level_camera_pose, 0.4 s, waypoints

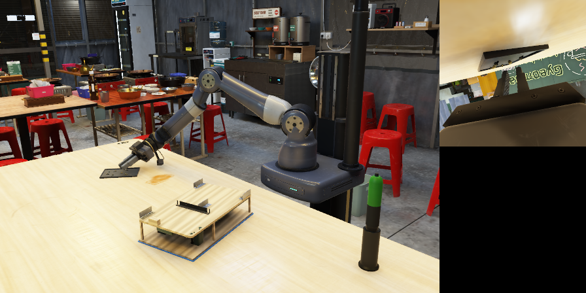R -406 537 1542, -71 41 -57, 63 0 -78, 17. Base. Camera 1332, -1 29 96, 100 3 0
R398634636429541443563500422017 B500500500

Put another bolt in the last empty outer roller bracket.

R398635635429541443563500422017
